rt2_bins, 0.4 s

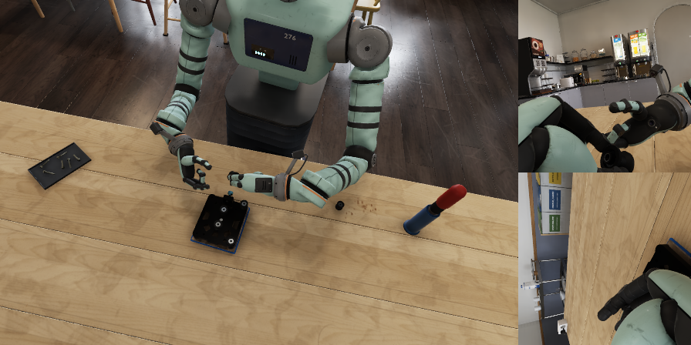R 510 -43 936, 23 89 40, 69 14 -71, 21, tips 13 16 104, 13 63 106, 5 36 62. L 479 17 922, -30 -71 -64, -62 65 -43, 5, tips 13 -26 104, 13 -50 106, 5 -37 53. Base. Camera 846 158 1554, -53 -12 -84, -32 94 7

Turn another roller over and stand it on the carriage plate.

0 128 128 128 128 128 128 187 128 128 128 128 128 128 128 128 128 154 121 151 88 135 139 255 128 128 128 128 128 128 128 128 128 128 128 128
